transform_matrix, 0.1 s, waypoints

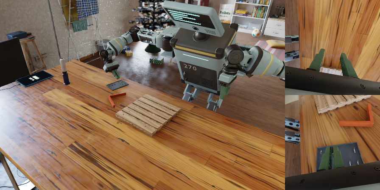R 333 -527 68, 16 78 -60, 98 -18 2, 6. L 432 279 267, -1 0 -100, 100 -4 -1, 41. Base. Camera 1392 498 818, -68 -51 -53, -60 80 1
right matrix: 0.094 0.983 0.157 0.333 0.595 -0.182 0.783 -0.527 0.798 0.020 -0.602 0.068; gripper: 0.006
left matrix: 0.039 0.999 -0.006 0.432 0.999 -0.039 -0.005 0.279 -0.005 -0.006 -1.000 0.267; gripper: 0.041
base: 0.000 0.000 0.000

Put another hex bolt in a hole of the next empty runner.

right matrix: -0.011 0.981 0.195 0.371 0.770 -0.116 0.628 -0.453 0.639 0.157 -0.753 0.074; gripper: 0.000
left matrix: 0.039 0.999 -0.006 0.431 0.999 -0.039 -0.017 0.279 -0.017 -0.006 -1.000 0.266
base: 0.001 0.000 0.000
